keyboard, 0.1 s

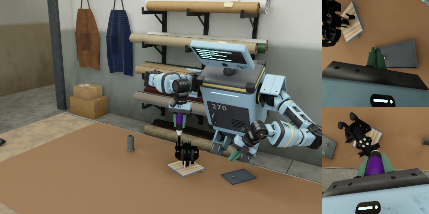R 106 599 1521, -1 100 -2, -95 0 31, 34. L 363 732 1410, -49 84 22, 86 51 -4, 4. Base. Camera 822, 0 31 95, 100 -2 0

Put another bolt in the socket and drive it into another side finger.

R> x34 L> a5 r3 w2 i5 q6 j1 x4
